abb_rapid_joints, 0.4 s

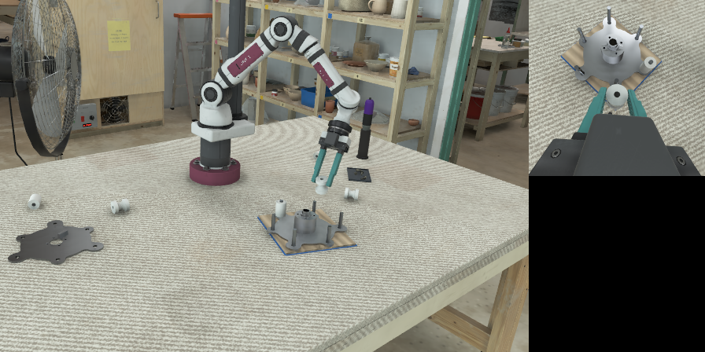R joints -30 39 99 -56 66 108, 405 90 869, 16 -49 -85, -94 -34 1, 35. Camera 1332 -920 1419, -70 60 -37, 63 77 6
MoveAbsJ [-29.9,39.0,98.8,-55.9,65.7,107.7], vmax, fine, tool0;
g_MoveTo 35.1;

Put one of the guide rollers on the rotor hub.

MoveAbsJ [-30.6,44.1,96.4,-69.1,75.0,115.8], vmax, fine, tool0;
g_MoveTo 26.3;
